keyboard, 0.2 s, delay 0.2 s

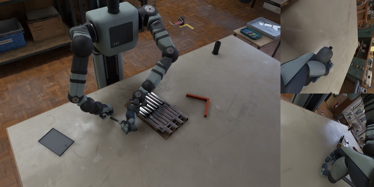R -173 941 750, 4 100 -4, 68 0 74, 1, tips 15 30 91, 15 49 92, 5 37 62, -8 34 55. L -81 863 603, -63 -20 -75, -20 -89 40, 0, tips 31 -55 86, 16 -28 62, 4 -27 61, -7 -24 56. Base. Camera 939, 1 71 70, 100 -1 0

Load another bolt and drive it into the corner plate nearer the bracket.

R> a12 r8 s12 i1 e9 j6 thumb 0 -2 0 index 0 1 -1 L> d26 r25 s1 k7 l7 middle 1 0 0
